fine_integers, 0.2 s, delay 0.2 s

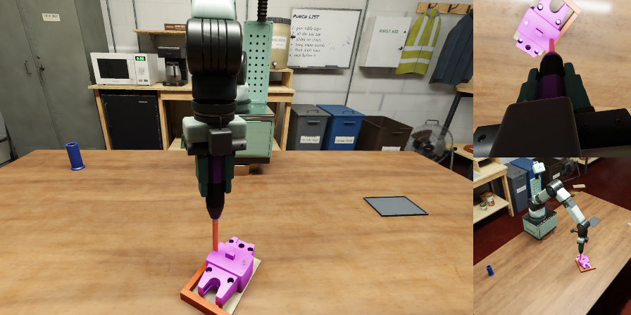R 514 -69 970, 1 -1 -100, 28 -96 1, 32. Camera 877 -56 1187, -91 6 -41, 5 100 3
51418,-6930,97000,31034,4397,104,3215

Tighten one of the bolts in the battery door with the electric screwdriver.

51356,-6789,96602,31147,4440,78,17
